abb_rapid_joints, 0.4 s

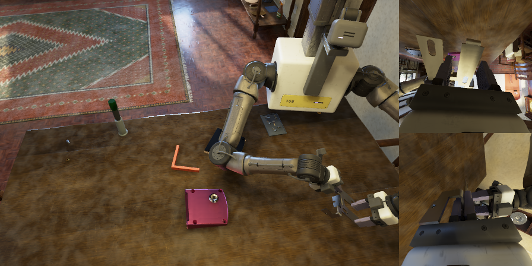R joints 62 21 -57 106 83 -70 73, 481 63 219, -1 76 -66, -1 66 76, 3. L joints 72 42 -69 94 105 -70 -52, 564 132 188, 0 -64 -77, 99 -10 9, 52. Torso joints 491. Base. Camera 986 -371 1095, -63 -7 -77, -10 100 -1
T_ROB_R: MoveAbsJ [62.1,20.5,-56.9,106.0,83.3,-69.9,72.5], vmax, fine, tool0;
T_ROB_R: g_MoveTo 2.9;
T_ROB_L: MoveAbsJ [72.5,42.0,-68.6,93.9,104.5,-70.1,-51.9], vmax, fine, tool0;
T_ROB_L: g_MoveTo 51.8;
Set_torso [491.1];
Set_base [0.0,0.0,0.0];

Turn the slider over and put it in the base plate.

T_ROB_R: MoveAbsJ [65.4,27.5,-54.3,105.6,82.3,-71.9,63.4], vmax, fine, tool0;
T_ROB_R: g_MoveTo 0.4;
T_ROB_L: MoveAbsJ [74.3,44.1,-66.8,93.8,107.0,-73.3,-52.8], vmax, fine, tool0;
